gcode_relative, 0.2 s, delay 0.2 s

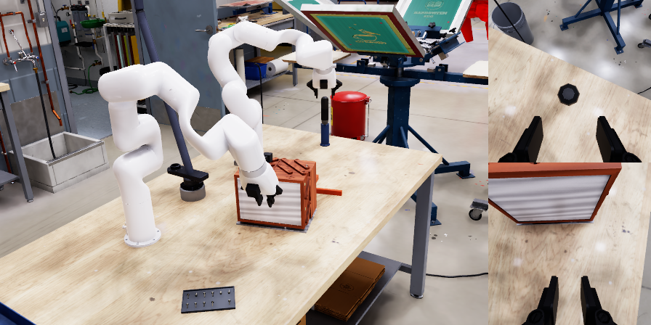R 495 -202 206, -12 46 -88, 97 25 0, 26. L 219 688 270, -22 45 -87, 90 44 0, 62. Camera 1299 -1315 907, -57 73 -39, 80 59 -7

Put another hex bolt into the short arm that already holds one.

T1 G91 G1 X1.2 Y-41.0 Z-21.2 A5.4 B1.9 C4.1 S26.4
T2 G91 G1 X0.1 Y0.0 Z0.0
